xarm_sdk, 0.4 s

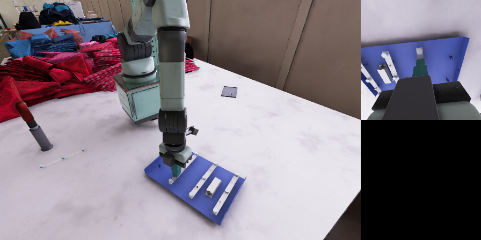R 425 -109 49, 0 0 -100, -92 -39 0, 0. Camera 772 -308 553, -69 44 -58, 56 83 -3
arm.set_servo_cartesian([425.2, -109.4, 49.2, 179.9, 0.0, -66.8])
arm.set_gripper_position(0)

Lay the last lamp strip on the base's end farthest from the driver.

arm.set_servo_cartesian([422.9, -113.0, 72.7, 179.9, 0.0, -65.6])
arm.set_gripper_position(2)
